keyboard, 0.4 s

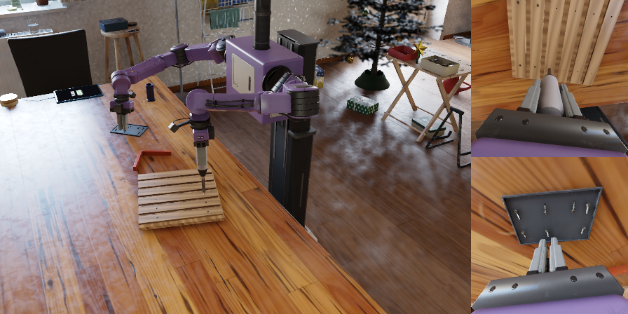R -509 954 1834, -4 98 -20, 98 1 -17, 10. L -118 811 1331, 0 100 0, -12 0 99, 37. Base. Camera 987, 0 52 86, 100 0 0

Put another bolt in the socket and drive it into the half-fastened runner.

L> f8 w1 x9
